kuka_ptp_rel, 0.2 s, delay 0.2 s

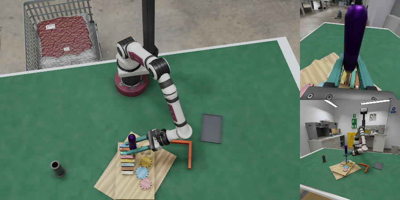R joints -22 54 89 -94 104 -67, 417 -60 150, 0 -94 -35, -100 0 0, 30. Camera 978 -49 1504, -50 7 -87, 16 99 -1

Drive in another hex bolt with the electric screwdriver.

PTP_REL {A1 -0.07, A2 -0.45, A3 0.62, A4 -0.15, A5 -0.35, A6 0.23}
GRIP(0.0)
